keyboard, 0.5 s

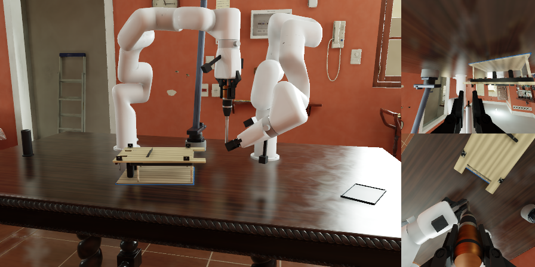R 96 81 1184, -1 100 -1, -54 1 84, 34. L 121 270 1169, -72 51 47, -54 0 -84, 14. Camera 386, 0 19 98, 100 -1 0

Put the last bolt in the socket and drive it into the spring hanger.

R> a54 r15 s11 x10 L> d29 r34 s19 k11 e5 l2 z26
